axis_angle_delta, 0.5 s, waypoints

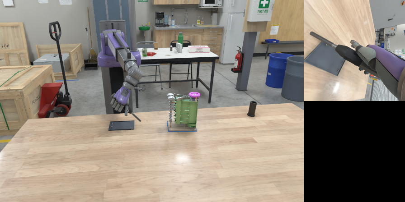R 721 41 108, -26 -47 -84, 95 -26 -15, 0, tips 65 96 79, 21 46 90, 5 38 85, -11 35 80, -28 42 75. Base. Camera 1826 120 659, -90 10 -42, 11 99 -1

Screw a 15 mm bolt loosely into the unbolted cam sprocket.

position: -5.3 -2.2 -2.9; rotation: 0.52 0.20 -0.83 34.5; thumb: 0.0 0.0 0.0; index: 0.0 -0.2 -0.5; middle: 0.0 -0.1 -0.5; ring: 0.0 -0.1 -0.4; little: 0.0 0.0 -0.1
